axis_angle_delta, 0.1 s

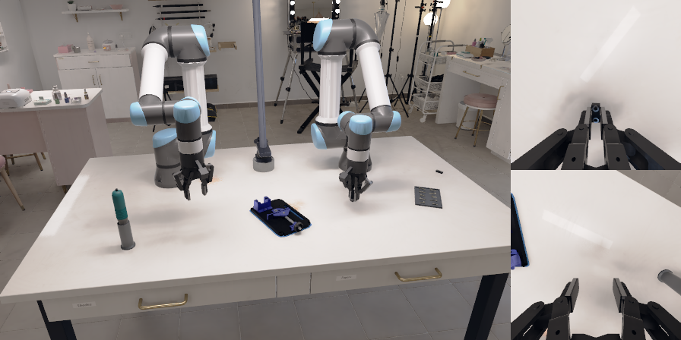R 492 -290 171, 0 1 -100, 42 -91 -1, 50. L 411 286 62, 1 0 -100, -78 -62 -1, 12. Camera 1625 -210 785, -89 9 -44, 12 99 -3

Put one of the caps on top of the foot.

right position: 0.0 0.0 0.0; rotation: 0.94 -0.24 0.25 0.1
left position: -0.5 -4.1 1.1; rotation: 0.00 0.02 -1.00 13.2; gripper: 0.0
